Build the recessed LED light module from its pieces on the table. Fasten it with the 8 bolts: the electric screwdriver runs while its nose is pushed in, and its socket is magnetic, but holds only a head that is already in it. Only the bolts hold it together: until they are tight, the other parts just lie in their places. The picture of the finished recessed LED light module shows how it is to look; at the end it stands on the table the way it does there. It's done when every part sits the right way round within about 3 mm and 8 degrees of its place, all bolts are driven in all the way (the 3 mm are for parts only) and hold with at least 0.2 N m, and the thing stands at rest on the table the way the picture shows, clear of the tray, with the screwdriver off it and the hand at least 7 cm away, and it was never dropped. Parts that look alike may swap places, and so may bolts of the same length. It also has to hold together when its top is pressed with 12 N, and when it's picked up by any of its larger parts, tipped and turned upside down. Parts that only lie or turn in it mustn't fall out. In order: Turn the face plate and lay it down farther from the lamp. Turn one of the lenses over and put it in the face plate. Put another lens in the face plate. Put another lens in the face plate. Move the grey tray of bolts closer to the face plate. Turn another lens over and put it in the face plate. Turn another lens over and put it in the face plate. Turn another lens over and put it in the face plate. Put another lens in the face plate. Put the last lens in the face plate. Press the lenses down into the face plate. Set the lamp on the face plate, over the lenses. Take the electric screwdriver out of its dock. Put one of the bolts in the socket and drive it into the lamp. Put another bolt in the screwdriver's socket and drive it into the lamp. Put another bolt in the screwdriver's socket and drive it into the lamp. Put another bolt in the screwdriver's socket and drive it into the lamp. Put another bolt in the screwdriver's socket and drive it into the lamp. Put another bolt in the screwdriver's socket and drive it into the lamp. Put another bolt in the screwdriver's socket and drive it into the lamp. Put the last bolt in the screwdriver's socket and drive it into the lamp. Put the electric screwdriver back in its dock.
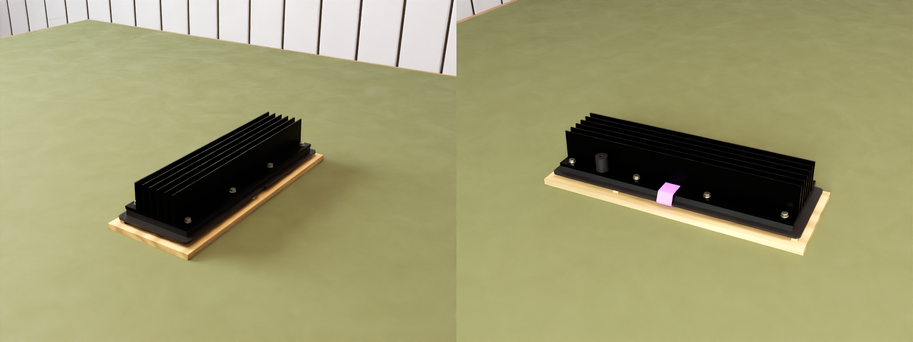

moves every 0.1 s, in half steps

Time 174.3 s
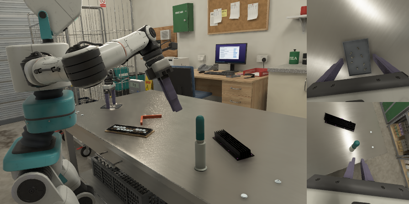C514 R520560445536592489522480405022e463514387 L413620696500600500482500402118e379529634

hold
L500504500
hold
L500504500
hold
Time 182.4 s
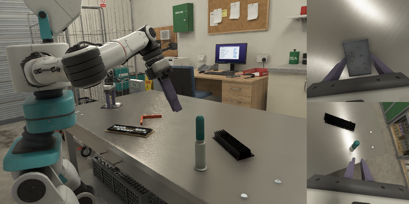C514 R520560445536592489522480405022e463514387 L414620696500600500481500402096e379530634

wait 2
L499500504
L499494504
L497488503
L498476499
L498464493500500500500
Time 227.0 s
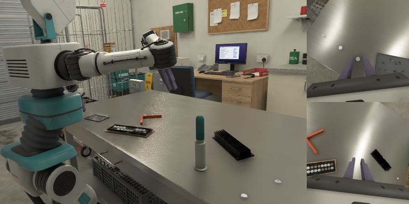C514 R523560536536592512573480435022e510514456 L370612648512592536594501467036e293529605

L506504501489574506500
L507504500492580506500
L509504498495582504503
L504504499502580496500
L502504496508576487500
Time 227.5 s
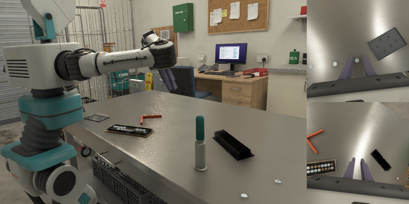C514 R523560536536592512573480435022e510514456 L372613648527595517553500415036e290527603

L499504496508564477500
L500504497506548468495
L497502500505538464500
L497500500505532459500
L497500500504524455505
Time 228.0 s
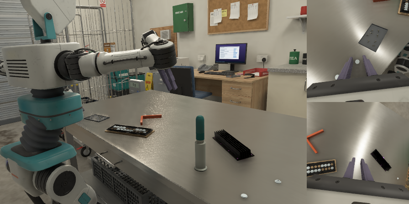C514 R523560536536592512573480435022e510514456 L372614647556583502505499400039e284527598

L496500501501518452500
L498498504499514451500e507542500
L500496503499512451500
L498498501499508461500
L500496503500504473500
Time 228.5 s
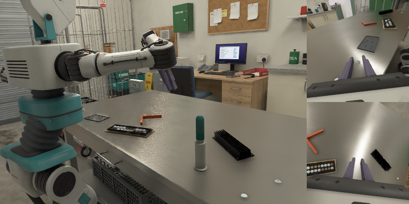C514 R523560536536592512573480435022e510514456 L370614648586550491490499400034e287537598

L503498500499502486500
L502500499
hold
L500500500500500500500
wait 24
L500502500
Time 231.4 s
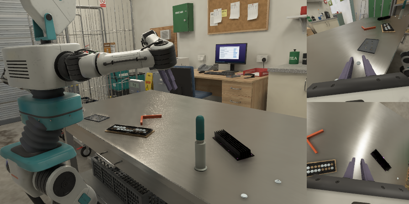C514 R523560536536592512573480435022e510514456 L371614648590542490489500401034e288540599

L503504500
L503506500
L504508502
L506510501
L504510502
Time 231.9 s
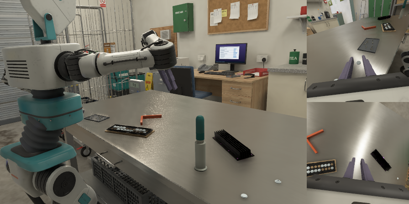C514 R523560536536592512573480435022e510514456 L372615648590542490489500401034e289542599

L501508502
L501506502
L503504500
L502504499
hold
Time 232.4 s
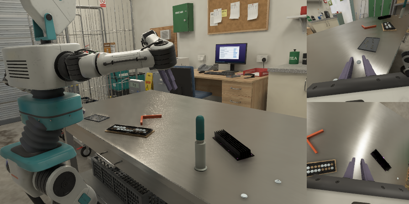C514 R523560536536592512573480435022e510514456 L372617649590542490489500401034e290543600

L498504501
hold
L500504500
L502504499
L502506499
L502508499
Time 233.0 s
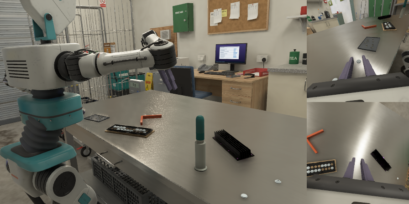C514 R523560536536592512573480435022e510514456 L372618649590542490489500401034e291543600

L500510497
L500500500
hold
hold
hold
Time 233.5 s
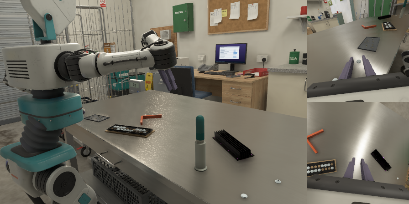C514 R523560536536592512573480435022e510514456 L372618649590542490489500401034e291543600

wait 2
L502500499500500500496
hold
L500500500500500500496
L500500500500500500505
hold
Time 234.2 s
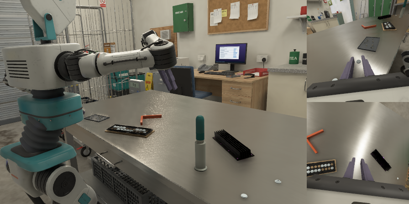C514 R523560536536592512573480435022e510514456 L372618648590542490489500401029e290543600

L500500500500500500496
hold
L500500500500500500496
hold
L500500500500500500496
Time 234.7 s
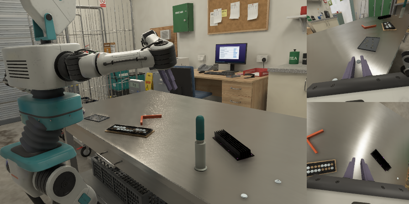C514 R523560536536592512573480435022e510514456 L372618648590542490489500401021e290543600

hold
L500500500500500500496
hold
L500500500500500500496
L500500500500500500505
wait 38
L500498500
L499488498
L499478498501504504500
L502474499502514519500
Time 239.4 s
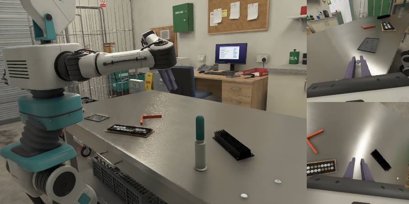C514 R523560536536592512573480435022e510514456 L372615648589545488486500401017e289541599

L503480498506524535500
L502492496514536552500
L502502496519544563500
L499506498526544568500
L496508498534542569500
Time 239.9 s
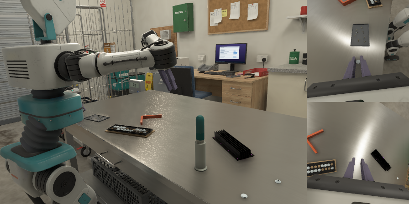C514 R523560536536592512573479435022e510514456 L372613647545586475452500412017e297534607

L496508498540538567500
L496508498546532565500
L494510499550528565500
L494510502554526562500e569494529
L495508504556522558500
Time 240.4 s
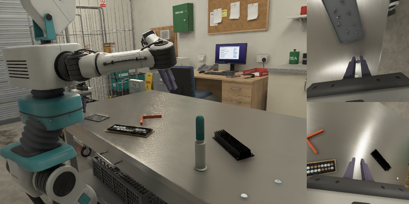C514 R523560536536592512573480435022e510514456 L371616647483597517429500430017e311530614

L498504504555518551500
L498504504548512541500
L497504502537508533500
L497504500523506521500
L500502500514504512500
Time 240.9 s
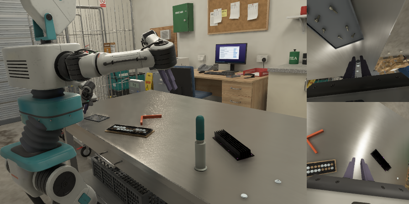C514 R523560536536592512573480435022e510514456 L371616648459576551422500437017e329535618

hold
hold
hold
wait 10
L500502500
L500504500
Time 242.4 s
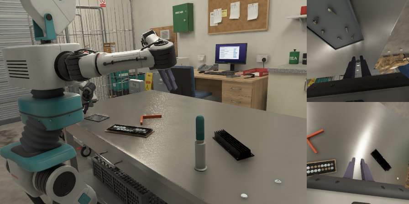C514 R523560536536592512573480435022e510514456 L371617648458574552422500437017e331536618

L500504500
L500504500
L501504502
L501504502
L500504500
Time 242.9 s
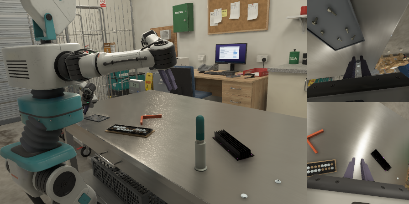C514 R523560536536592512573480435022e510514456 L371618648458574552422500437017e331536618

L500506500
hold
L500504500
L500506500
L500500500
hold
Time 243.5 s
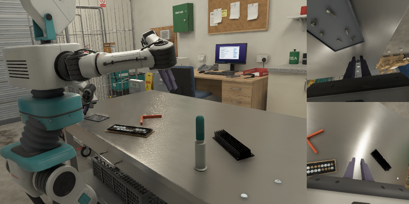C514 R523560536536592512573480435022e510514456 L371618648458574552422500437017e331537618

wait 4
L500500500500500500515
L500500500500500500506
hold
hold
hold
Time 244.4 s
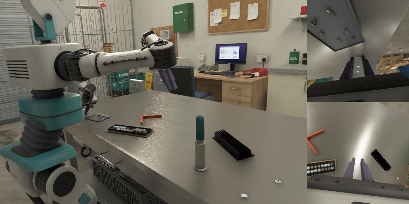C514 R523560536536592512573480435022e510514456 L371618648458574552422500437023e331537618

hold
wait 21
L500494500
L500486500
L500474500498500497512
L499466498491500492500
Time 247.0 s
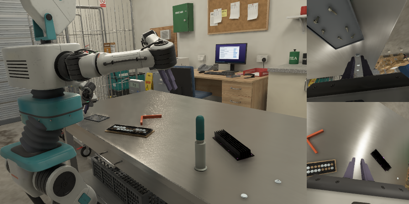C514 R523560536536592512573480435022e510514456 L371615648459575552422500437023e330535618

L499472498477500482500
L500488497460500470500
L500498497447500459500
L500502497440500453500
L503500498437500449500
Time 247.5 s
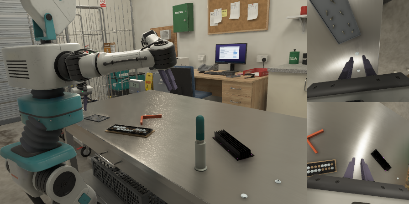C514 R523560536536592512573480435022e510514456 L371612647481596522422499438035e310529614

L503500500440498450500
L503500500448498457500
L503500500458500464500
L502500499471502474500
L500502500481502484500
